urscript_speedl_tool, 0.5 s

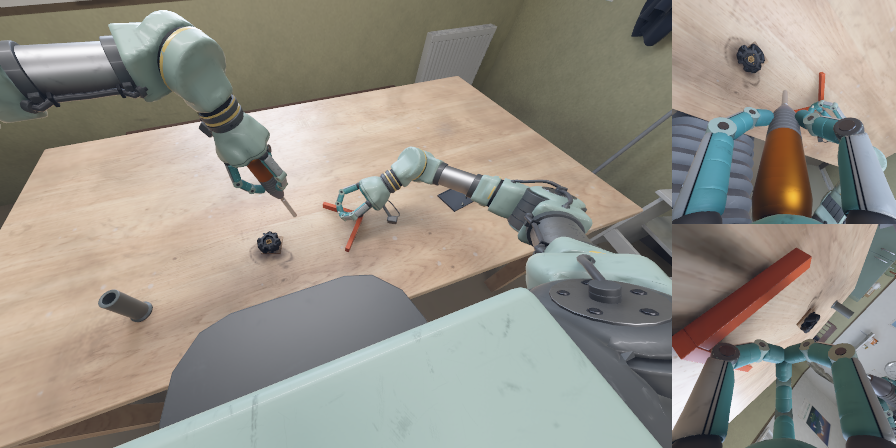R 12 537 407, -80 54 -26, -51 -84 -19, 0, tips 0 -7 133, 6 4 133, -7 4 133. L -137 356 355, 22 97 8, 3 -8 100, 29, tips 0 23 146, 20 -10 145, -20 -11 145. Base. Camera 1352, 0 82 57, 100 0 0

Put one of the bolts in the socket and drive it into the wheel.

speedl(in_tool([-0.005, 0.090, 0.130, -0.29, 0.02, 0.03]), a=5) # right
rq_move(255) # right
set_thumb([0.000, 0.000, 0.000]) # right
set_index([0.000, 0.000, 0.000]) # right
set_middle([0.000, 0.000, 0.000]) # right
speedl(in_tool([0.000, 0.000, 0.000, 0.00, 0.00, 0.00]), a=5) # left
rq_move(230) # left
set_thumb([0.000, 0.000, 0.000]) # left
set_index([0.000, 0.000, 0.000]) # left
set_middle([0.000, 0.000, 0.002]) # left
set_base([0.000, 0.000, 0.000])
